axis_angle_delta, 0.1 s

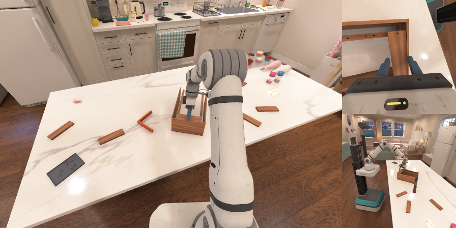R 604 26 123, -25 5 -97, -94 22 26, 50. Base. Head -2 45. Camera 5 148 730, 71 -2 -70, -3 -100 0

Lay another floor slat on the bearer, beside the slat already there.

position: 0.0 0.1 0.3; gripper: 5.8
